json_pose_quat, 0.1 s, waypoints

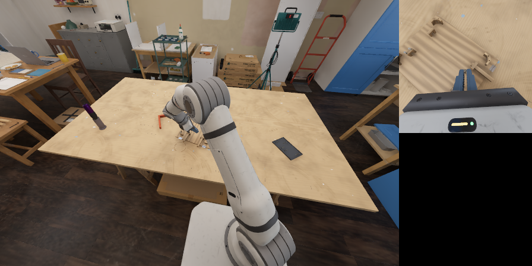R 554 288 72, 26 -50 -83, -86 -50 4, 6. Base. Head 10 48. Camera 1 165 675, 66 12 -74, 18 -98 0
{"arm": {"position": [0.554, 0.288, 0.072], "rotation": [0.161, 0.832, -0.471, 0.245], "gripper": 0.006}, "base": [0.000, 0.000, 0.000], "head": [0.182, 0.836]}

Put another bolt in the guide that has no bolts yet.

{"arm": {"position": [0.553, 0.369, 0.070], "rotation": [0.198, 0.805, -0.461, 0.317], "gripper": 0.000}, "base": [0.001, 0.000, 0.000], "head": [0.177, 0.836]}
